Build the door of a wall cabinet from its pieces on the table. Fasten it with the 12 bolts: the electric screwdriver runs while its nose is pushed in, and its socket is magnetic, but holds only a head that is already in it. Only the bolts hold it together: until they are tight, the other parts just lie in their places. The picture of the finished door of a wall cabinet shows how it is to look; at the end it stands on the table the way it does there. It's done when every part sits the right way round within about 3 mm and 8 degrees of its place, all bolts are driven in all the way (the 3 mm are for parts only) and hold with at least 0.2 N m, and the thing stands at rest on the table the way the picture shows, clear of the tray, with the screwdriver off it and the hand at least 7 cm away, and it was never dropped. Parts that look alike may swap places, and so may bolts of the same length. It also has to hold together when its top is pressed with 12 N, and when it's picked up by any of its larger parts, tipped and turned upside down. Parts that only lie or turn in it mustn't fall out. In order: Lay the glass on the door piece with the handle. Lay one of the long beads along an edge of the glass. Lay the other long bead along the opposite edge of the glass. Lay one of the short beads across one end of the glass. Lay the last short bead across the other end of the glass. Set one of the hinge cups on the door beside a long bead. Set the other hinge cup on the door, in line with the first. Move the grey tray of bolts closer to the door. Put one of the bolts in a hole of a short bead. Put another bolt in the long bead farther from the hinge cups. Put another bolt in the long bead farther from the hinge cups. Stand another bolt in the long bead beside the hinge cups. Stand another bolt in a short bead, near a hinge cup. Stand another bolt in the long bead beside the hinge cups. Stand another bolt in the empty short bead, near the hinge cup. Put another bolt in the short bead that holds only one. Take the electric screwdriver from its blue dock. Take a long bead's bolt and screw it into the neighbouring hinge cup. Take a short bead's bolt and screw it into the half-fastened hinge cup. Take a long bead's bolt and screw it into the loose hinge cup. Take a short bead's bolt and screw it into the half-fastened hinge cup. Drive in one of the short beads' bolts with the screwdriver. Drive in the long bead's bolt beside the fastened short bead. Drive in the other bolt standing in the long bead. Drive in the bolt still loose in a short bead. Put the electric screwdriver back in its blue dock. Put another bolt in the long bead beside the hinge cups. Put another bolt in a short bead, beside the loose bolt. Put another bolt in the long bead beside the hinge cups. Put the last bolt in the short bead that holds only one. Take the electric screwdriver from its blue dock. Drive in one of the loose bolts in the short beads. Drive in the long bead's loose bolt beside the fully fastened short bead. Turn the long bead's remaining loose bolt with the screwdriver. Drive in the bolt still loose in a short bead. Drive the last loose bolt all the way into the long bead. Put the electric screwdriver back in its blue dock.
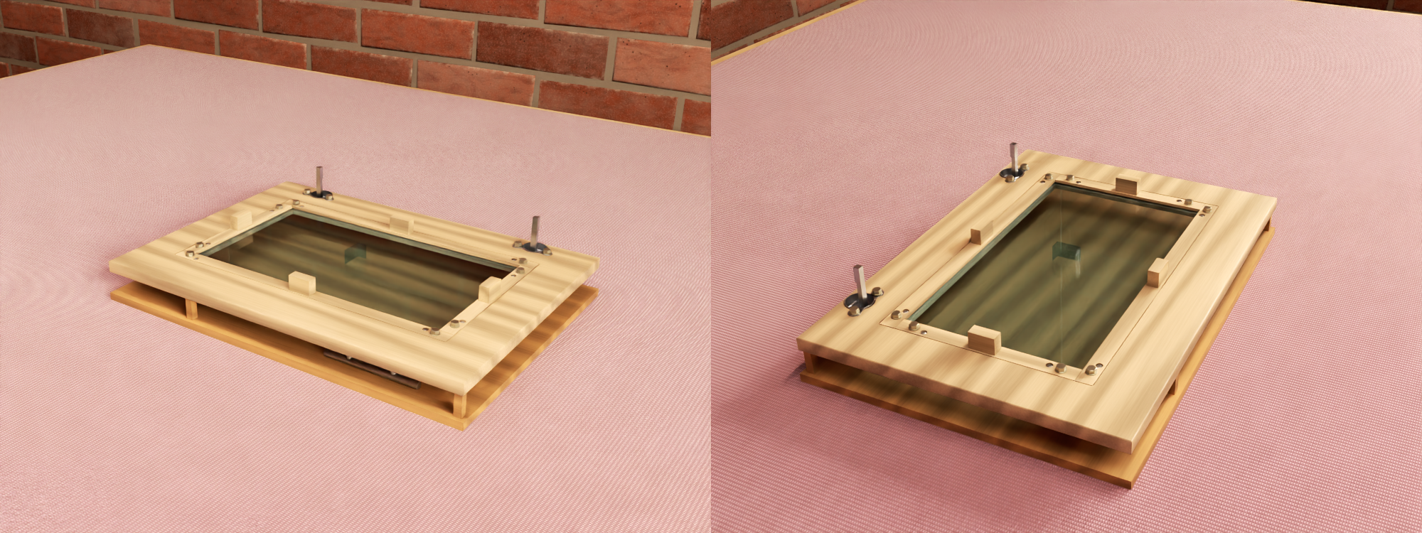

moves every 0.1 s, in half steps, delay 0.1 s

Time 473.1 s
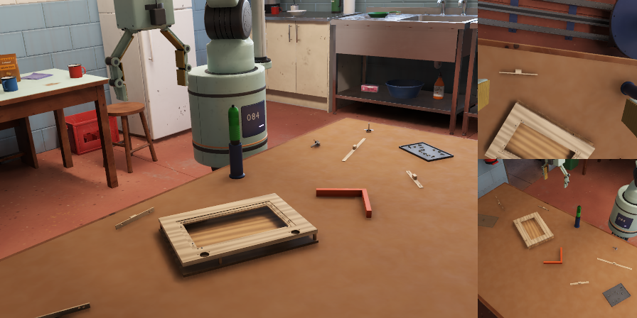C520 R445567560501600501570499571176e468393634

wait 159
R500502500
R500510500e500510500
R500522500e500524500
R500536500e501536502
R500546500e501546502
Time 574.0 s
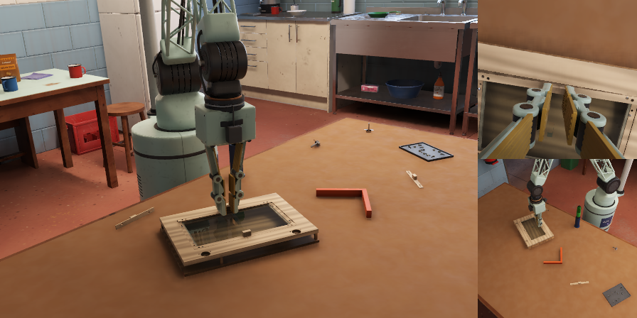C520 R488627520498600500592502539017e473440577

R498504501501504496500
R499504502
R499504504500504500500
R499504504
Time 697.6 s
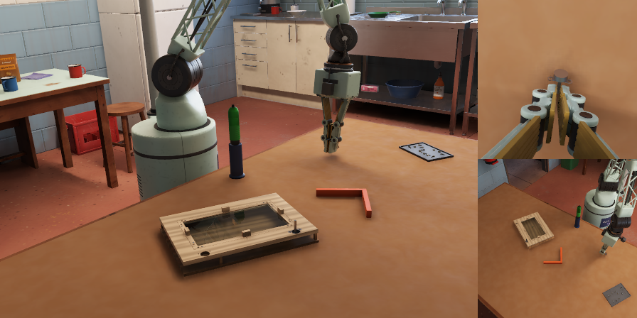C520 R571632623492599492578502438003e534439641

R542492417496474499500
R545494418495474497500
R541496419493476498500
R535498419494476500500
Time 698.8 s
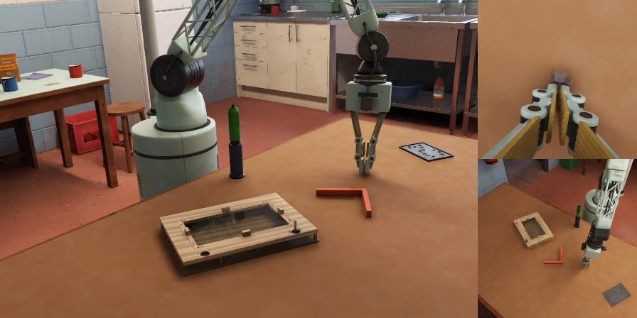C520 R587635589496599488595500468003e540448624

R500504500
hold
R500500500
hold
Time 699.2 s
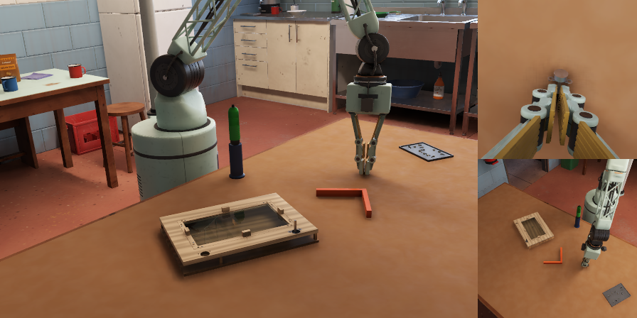C520 R587636589496599488595500468003e540448623

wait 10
R500500500500500500514
R500500500500500500510
hold
hold
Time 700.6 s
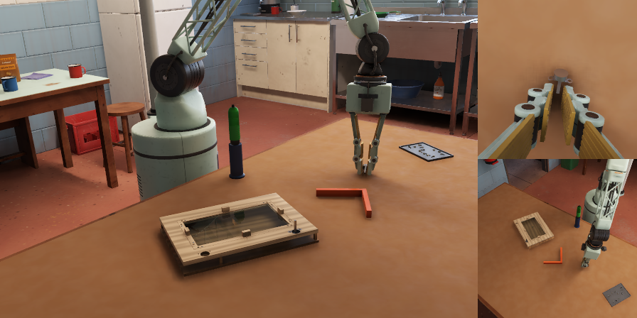C520 R587636589496599488595500468016e540448623

hold
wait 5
R500500500500500500505
R499498498
R499494498
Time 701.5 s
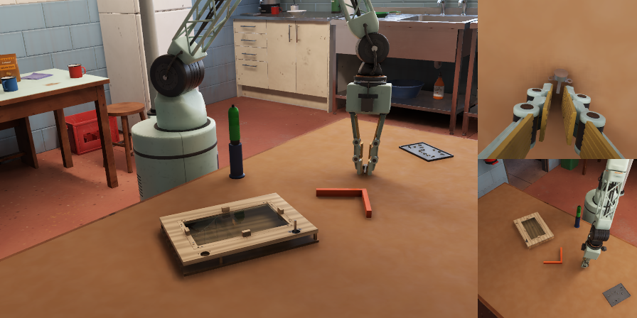C520 R587636589496599488595500468022e540448623

R499484498500500500496
R501474498
R499464498504500499500
R499458498510500497500
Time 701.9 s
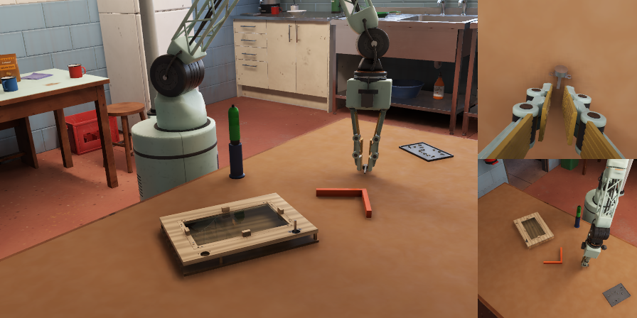C520 R587632588496599488595500468018e538446624

R497454497513500496500
R497454497513500496500
R498462501512500497500
R500476500510500497500
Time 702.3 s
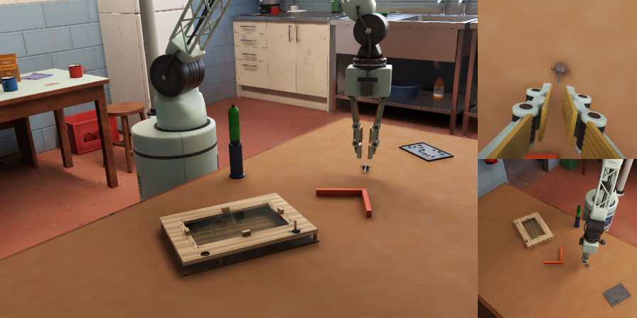C520 R587622588499600496595500469018e529440623

R502490499
hold
hold
hold
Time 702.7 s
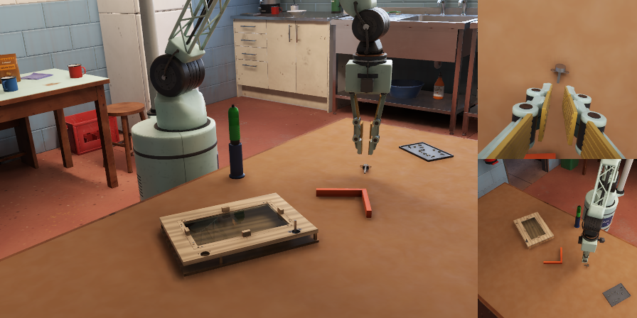C520 R587620588500600500595500469018e527439623

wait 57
R500500500500500500495
R499496498504500499500
R499488498508500498500
R499476498517500495505
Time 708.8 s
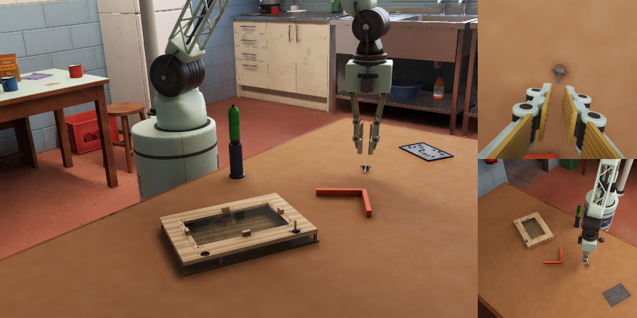C520 R587618588501600502595500469013e526439622

R500466500527502492515
R498464501534502488500
R498468501538500487500
R499478498540500486496
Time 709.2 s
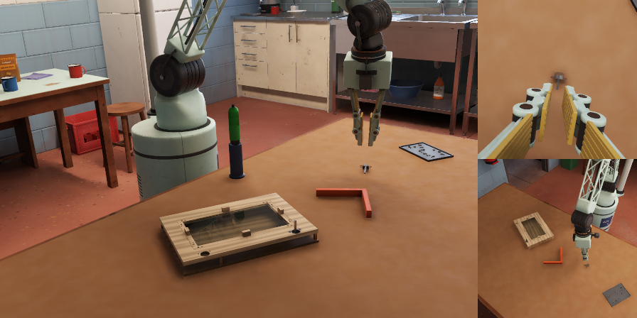C520 R587611589508597522595499468029e519438614

R501486498540500486500
R501494496540500486500
R499502496540500486500
R499514496540500486500
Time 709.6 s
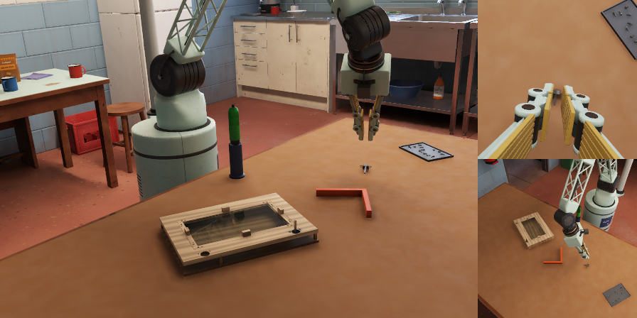C520 R587609588516588544595499468013e518442604

R499520498540502486500
R501532498538502487500
R502542499538502487500
R500552500540502486500
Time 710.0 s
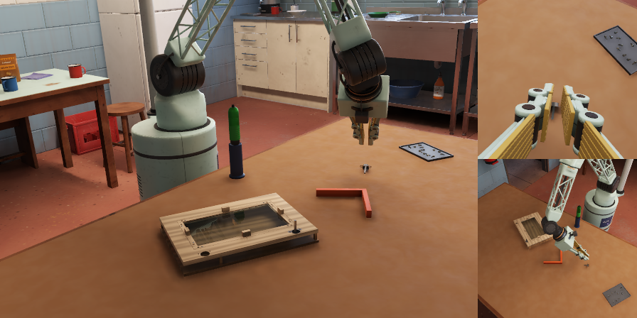C520 R587614588523572565595499467013e521454586

R498558499540500486500
R498562499534500488500
R500562500526502490500
R498548501515502494500
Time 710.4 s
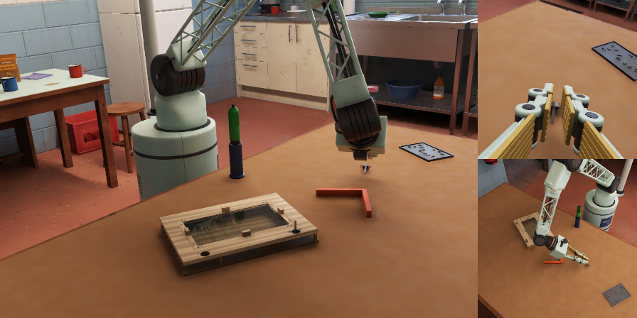C520 R587626588528551581595500468013e528476565

R498530501507502496500
R498512501
hold
hold
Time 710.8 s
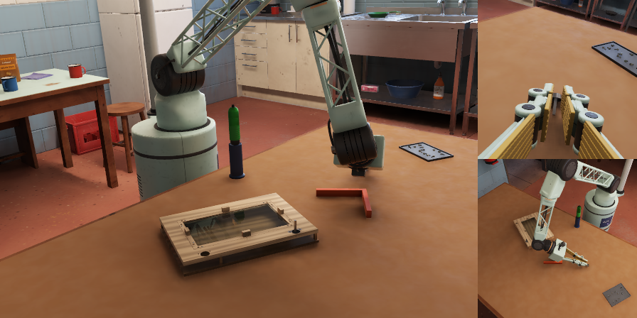C520 R587632587530546584594499467013e530486558

hold
hold
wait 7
R501502502
R502504501
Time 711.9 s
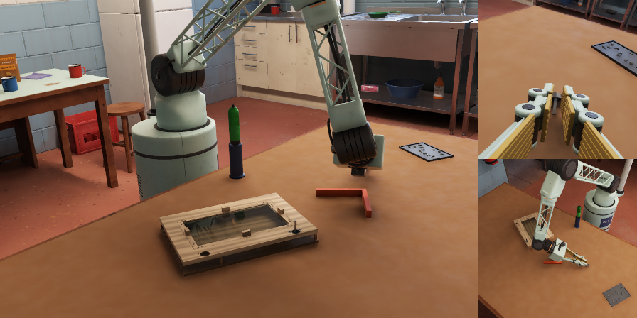C520 R587632587530546583594499466013e530486558

R502508501500498500500
R499512502500496500500
R499514502
R500512500500498500500
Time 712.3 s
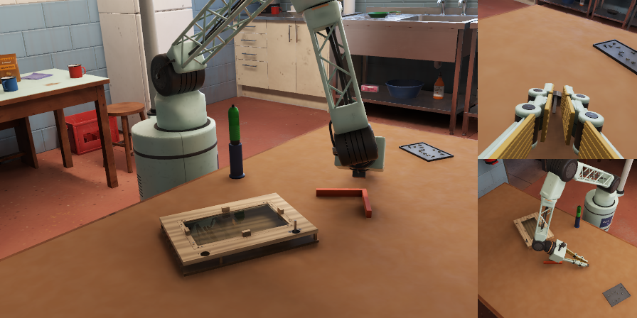C520 R587634588529546584595499468013e532488557

R502510499
hold
R500502500
R499502498498500501487
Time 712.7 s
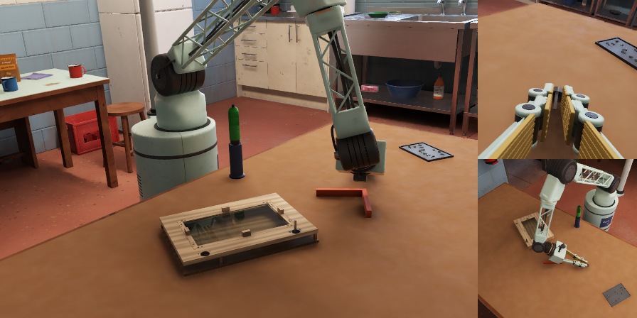C520 R587636588528546584595499469013e532489557

hold
R500500500
hold
hold
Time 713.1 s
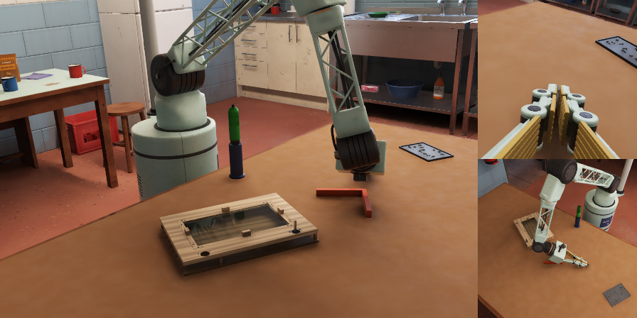C520 R587636588528547584595499469003e532489557

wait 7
R500494500
R502486499498500501500
R501470502492500502500
R502454506483498507500
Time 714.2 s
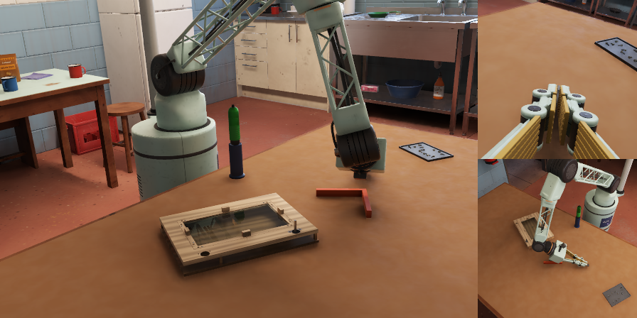C520 R587634588528548583595499468003e532488558

R501442510474498510500
R503438512468500511500
R503440512466500512500
R503444512464498513500
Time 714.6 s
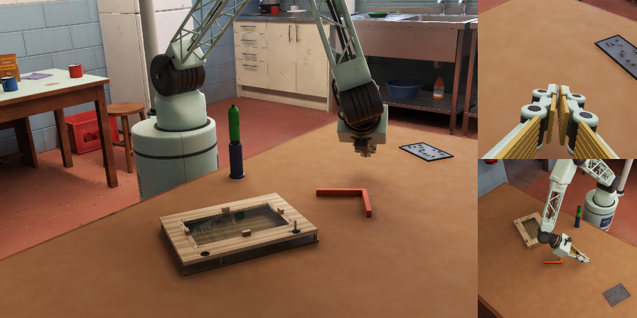C520 R588622590525564572595499468003e528469572

R503450510465498515500
R503456510465498515500
R503462512466498512500
R503466512464498513500
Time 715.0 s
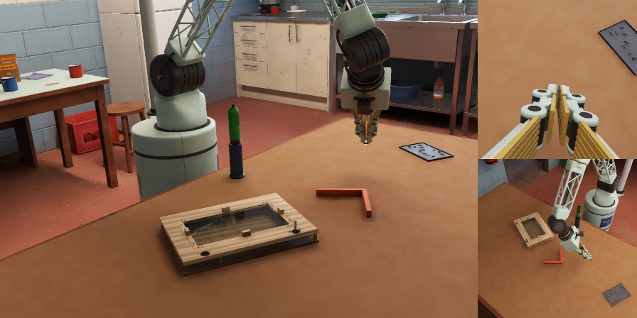C520 R588612592518582554595500469003e522449594

R503472510464500513500
R503478510464500513500
R503484510464500513500
R503490512465500515500
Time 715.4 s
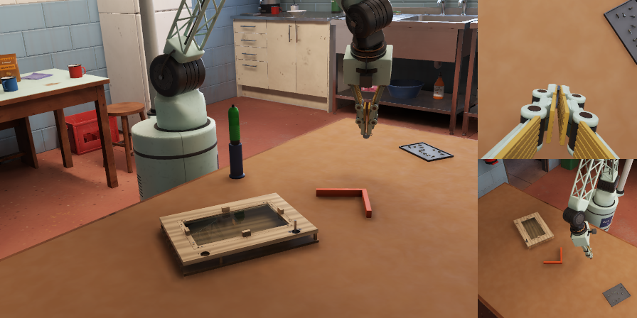C520 R588606594510594531595500469003e518438612

R503496510465500515500
R505500509462500513500
R505504509462500513500
R503510512462500513500
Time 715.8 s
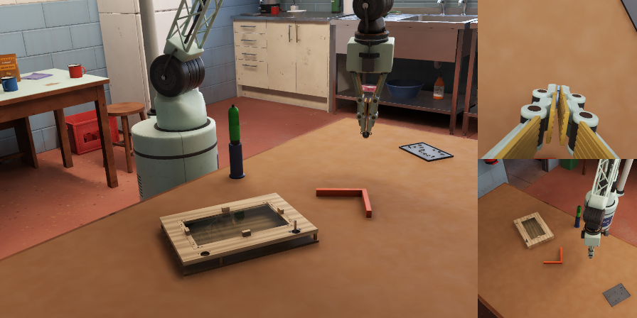C520 R589605596501600506595501468003e518433627

R503516510462500513500
R503518510464500513500
R503524510464500513500
R503530510462500513500
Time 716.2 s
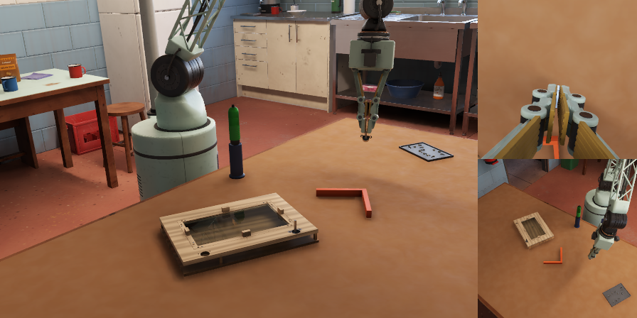C520 R590608597492598480594501467003e524434638

R505534511462500513500
R503542512462500513500
R501548510462498513500
R500552508462498513500
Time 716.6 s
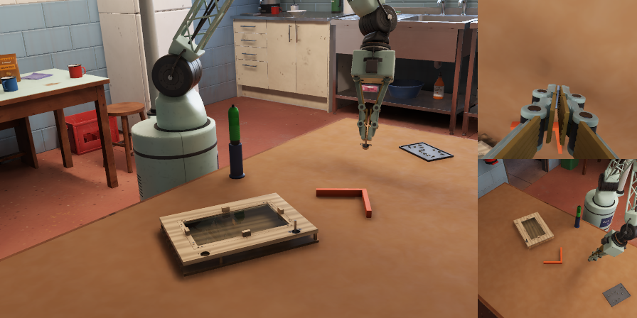C520 R591615600484588456594501467003e538441648

R502554508464500513500
R505558509464500511500
R505558509469500509500
R502552506479498506500
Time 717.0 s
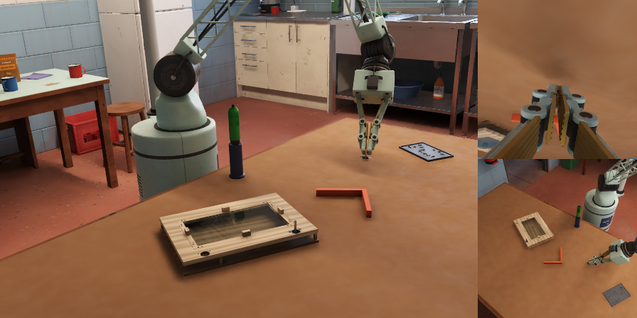C520 R592627602477571434594500467003e563460661

R496538501489498505500
R496522499
R498510501500500500500
R500504500
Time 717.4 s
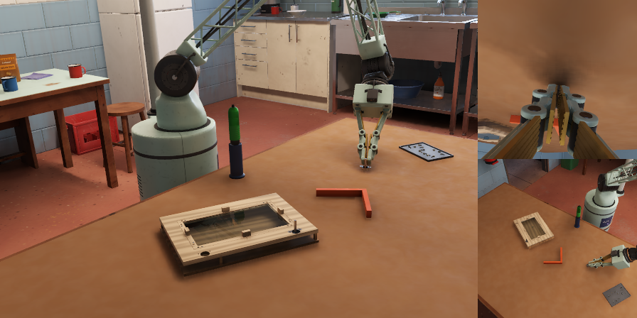C520 R592633602475567430595501467003e569467663

R500504500
hold
hold
hold
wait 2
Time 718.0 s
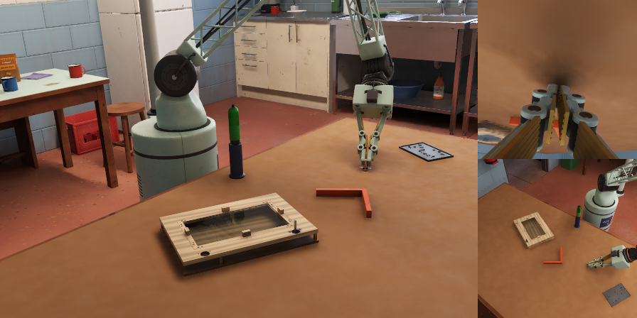C520 R592633602476567430595500467003e570467663

R500500500500500500514
hold
hold
hold
hold
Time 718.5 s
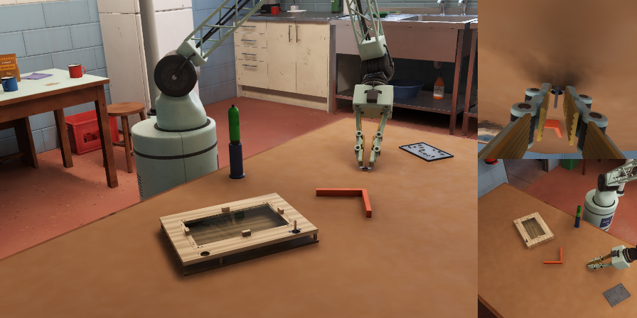C520 R592633602476567430595500467020e569467663

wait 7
R501496502
R504488505502500499514
R504470505508500498500
R501450502515500496500
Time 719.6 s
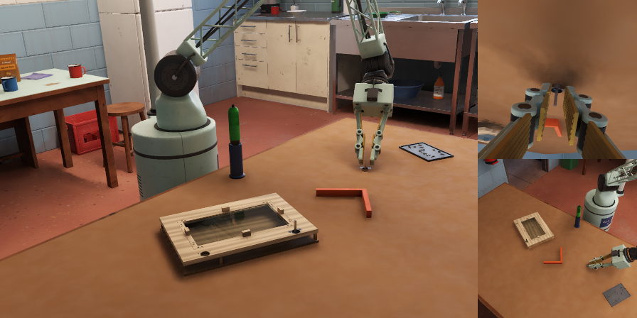C520 R592630603476569431595500468020e567464663

R498438492522500491500
R496436485528502490500
R494442481533502490500
R494450481535502490500
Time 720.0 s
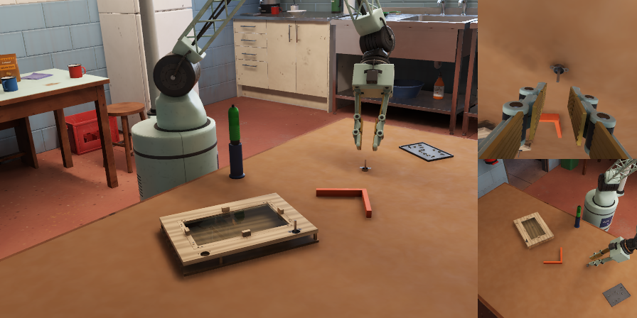C520 R591619601480580443595500467034e553451657

R494462479534500488500
R492472479534500488500
R492486479534500488500
R492498479534502488500
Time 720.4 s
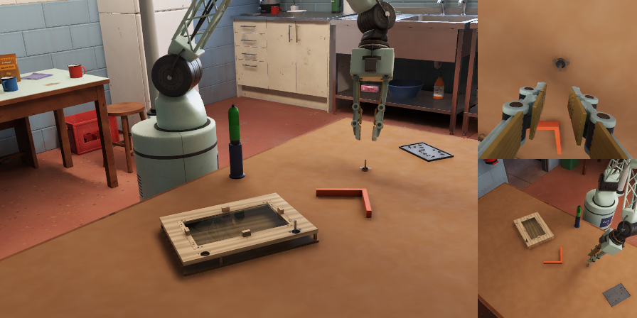C520 R590612597487592464595500468034e535439646

R491514478532502489500
R493522477532500489500
R494532481530500489500
R493536483526500490500
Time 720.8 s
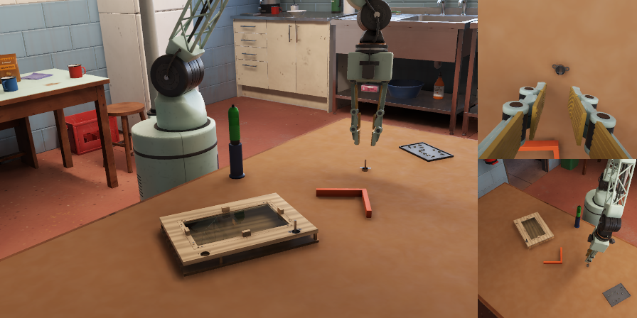C520 R588615593495599486595500467034e528437634

R496534487521500492500
R497524490513500494500
R499512496507500496500
hold
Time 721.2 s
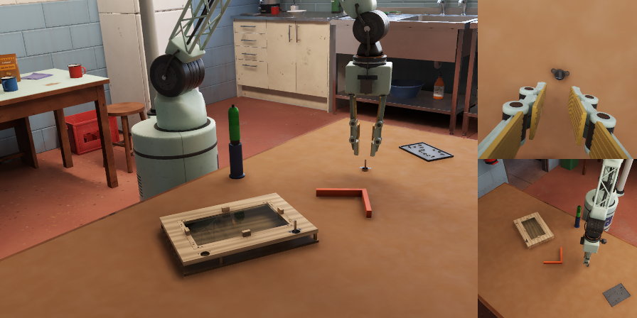C520 R587622591500600499595500467034e528440624

hold
hold
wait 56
R501502502500502500480
R502508506500504500500
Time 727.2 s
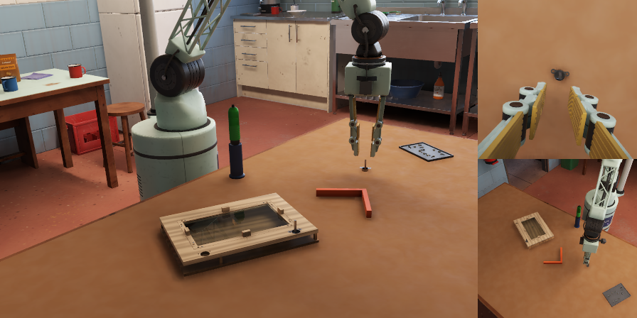C520 R587622591500600500594500467034e528440623

R505516509501506502500
R505528511501508502500
R503534512500510500500
R502532508
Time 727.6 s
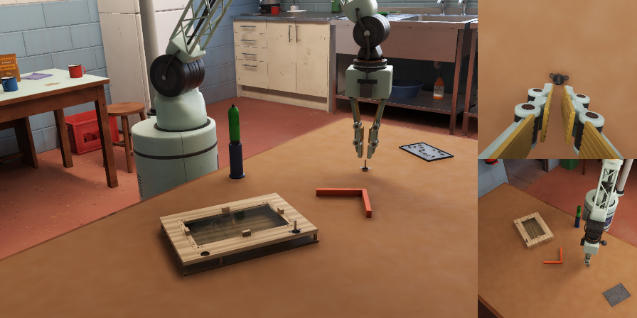C520 R588626593499600500593501462014e533443623

R501522504
R500514500
R502508499
hold
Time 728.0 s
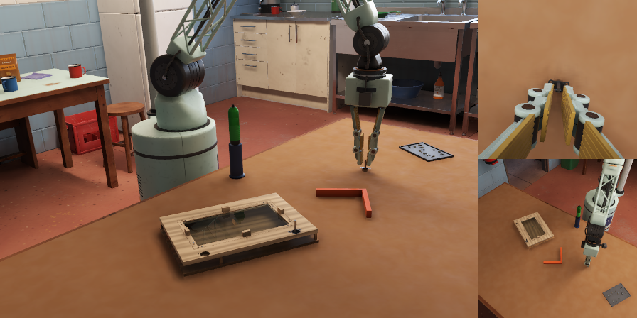C520 R588630593500600500592500461014e535445622

hold
hold
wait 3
R500500500500500500486
hold
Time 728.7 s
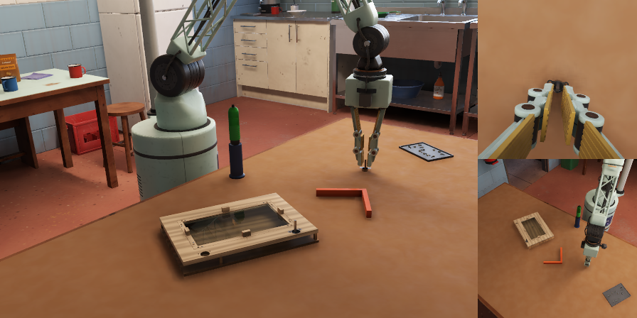C520 R588631593500600500592500461014e535445622

hold
hold
hold
hold
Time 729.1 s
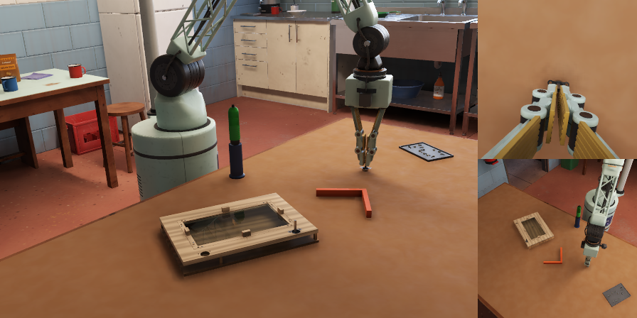C520 R588631593500600500592500461003e535445622

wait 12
R500496500
R498488501
R494476495
R484466482500498500500
R470462463500494500500
